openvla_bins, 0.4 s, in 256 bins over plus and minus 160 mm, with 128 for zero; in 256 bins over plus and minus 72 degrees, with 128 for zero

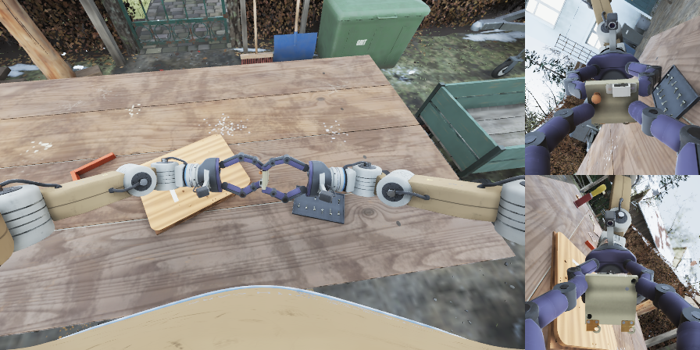R 13 9 537, -100 -1 1, 1 -90 -44, 43, tips 0 -31 146, 0 29 146. L -9 1 553, 100 0 -2, 1 89 45, 32, tips 0 24 145, 0 -25 146. Base. Head 0 57. Camera 605, 0 -54 -84

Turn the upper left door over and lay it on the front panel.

128 128 128 128 128 128 78 128 110 134 128 153 138 128 128 128 128 128 128 34 128 114 122 128 147 118 128 128 128 128 128
